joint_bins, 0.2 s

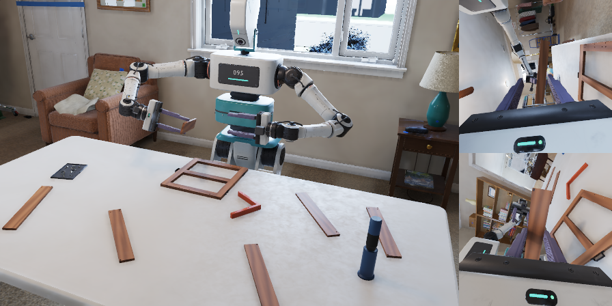R joints 89 49 -108 76 -6 74 -29, 469 -111 218, -24 94 -24, 29 -17 -94, 44. L joints 22 55 -33 110 -37 55 -173, 390 67 233, 0 -100 0, 0 0 -100, 66. Torso joints 319. Base. Camera 1937 677 767, -86 -34 -37, -38 92 3

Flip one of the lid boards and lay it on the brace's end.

112 124 135 146 152 91 134 62 126 126 128 126 127 129 125 131 134 128 128 128
